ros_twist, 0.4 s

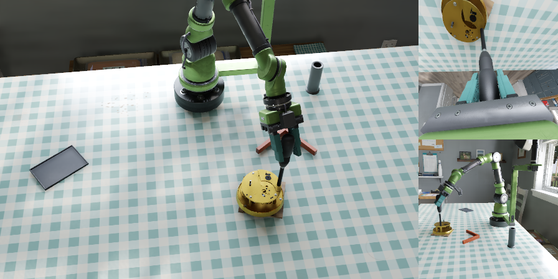R 457 183 979, 55 16 -82, -28 96 -1, 39. Camera 1229 -98 1974, -64 7 -76, 11 99 0

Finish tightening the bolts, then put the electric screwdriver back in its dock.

twist: {linear: {x: 0.005, y: -0.002, z: 0.038}, angular: {x: 0.00, y: 0.00, z: 0.00}}
gripper: {position: 0.029}
